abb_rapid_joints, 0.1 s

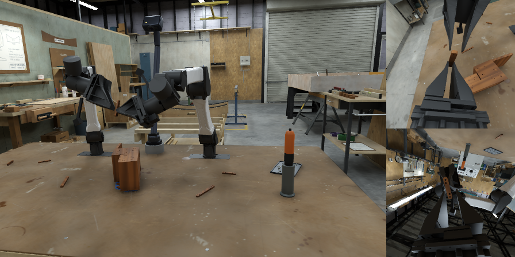R joints 24 12 80 23 38 -44, 463 5 303, 20 95 -26, -91 8 -41, 25. L joints 10 26 66 53 30 99, 480 51 295, 12 -90 -41, -89 9 -45, 10. Camera 1331 450 419, -96 -17 -21, -17 99 -3
T_ROB_R: MoveAbsJ [24.1,11.6,80.1,22.7,38.5,-44.3], vmax, fine, tool0;
T_ROB_R: g_MoveTo 24.7;
T_ROB_L: MoveAbsJ [10.4,26.2,66.2,53.3,30.1,98.8], vmax, fine, tool0;
T_ROB_L: g_MoveTo 9.6;

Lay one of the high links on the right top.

T_ROB_R: MoveAbsJ [20.3,7.9,81.1,27.6,36.1,-45.1], vmax, fine, tool0;
T_ROB_L: g_MoveTo 0.0;
